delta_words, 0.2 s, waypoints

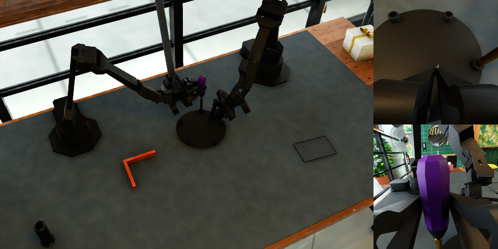R 62 1149 1197, 91 11 41, 41 0 -91, 30. L 102 1275 1135, -60 79 -12, -19 1 98, 2. Camera 1310, 0 76 65, 100 0 0

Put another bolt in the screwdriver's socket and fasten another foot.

R down 1 cw 1 tipleft 1 close 10 L left 7 down 14 close 2
